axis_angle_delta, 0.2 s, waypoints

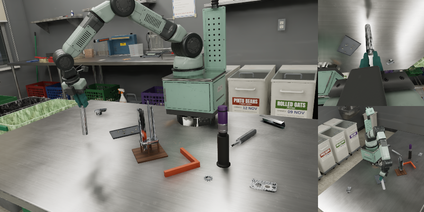R 381 -385 174, -33 -7 -94, 21 -98 0, 15. Camera 1164 505 480, -81 -50 -29, -50 86 -9

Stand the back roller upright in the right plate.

position: 0.0 1.7 1.1; rotation: 0.18 0.24 -0.95 1.7; gripper: 0.5
